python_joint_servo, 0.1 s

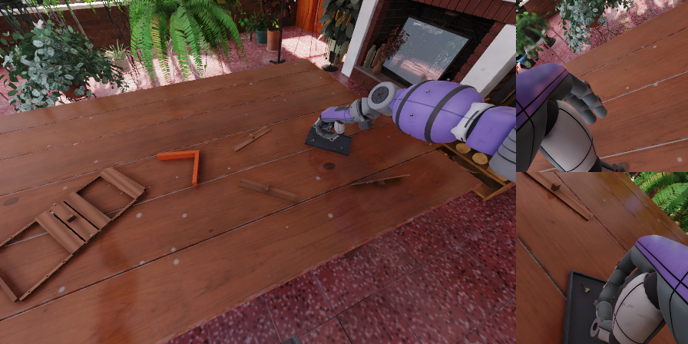R joints 85 67 -69 67 111 -38 -43, 580 -447 24, 8 4 -100, 91 40 9, 0, tips 18 41 105, 19 54 107, 6 45 63, -10 43 56. L joints 101 37 -27 62 36 -87 16, 686 392 244, -1 -2 -100, -96 -28 1, 58, tips 15 -10 124, 21 -83 125, 4 -83 125, -13 -84 122. Torso joints 366. Base. Head -23 50. Camera 176 -30 480, 59 -25 -77, -39 -92 0
right.servo_j([1.488, 1.177, -1.196, 1.164, 1.937, -0.670, -0.746])
right.gripper.move(0.000)
right.move_thumb(0.018, 0.041, 0.105)
right.move_index(0.019, 0.054, 0.107)
right.move_middle(0.006, 0.045, 0.063)
right.move_ring(-0.010, 0.043, 0.056)
left.servo_j([1.767, 0.648, -0.472, 1.076, 0.626, -1.519, 0.278])
left.gripper.move(0.058)
left.move_thumb(0.015, -0.010, 0.124)
left.move_index(0.021, -0.083, 0.125)
left.move_middle(0.004, -0.083, 0.125)
left.move_ring(-0.013, -0.084, 0.122)
torso.move(0.366)
base.move(0.000, 0.000, 0.000)
head.move(-0.404, 0.873)

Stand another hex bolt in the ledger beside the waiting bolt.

right.servo_j([1.567, 1.166, -1.234, 1.209, 1.799, -0.671, -0.547])
right.move_thumb(0.018, 0.045, 0.103)
right.move_index(0.020, 0.051, 0.106)
right.move_ring(-0.010, 0.042, 0.057)
left.servo_j([1.767, 0.647, -0.472, 1.073, 0.626, -1.517, 0.276])
left.move_thumb(0.015, -0.011, 0.124)
left.move_ring(-0.013, -0.083, 0.122)
